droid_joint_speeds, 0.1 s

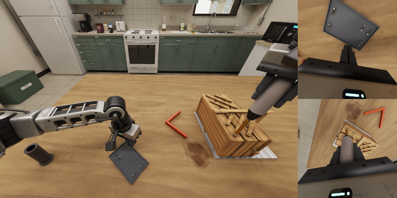R joints 129 68 -101 119 -72 106 -84, 352 -302 313, 9 -9 -99, 71 70 0, 35. L joints 65 37 -82 115 -108 85 -130, 365 83 49, -1 -13 -99, 43 90 -12, 2. Torso joints 361. Base. Camera 125 2 486, 78 2 -62, 2 -100 0

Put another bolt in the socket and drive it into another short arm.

[0.00, 0.00, 0.00, 0.00, 0.00, 0.00, 0.00, 0.77, -0.20, 0.08, 0.40, -0.01, 0.24, -0.42, 0.83, 1.00, -0.001, 0.000, 0.000, 0.00]
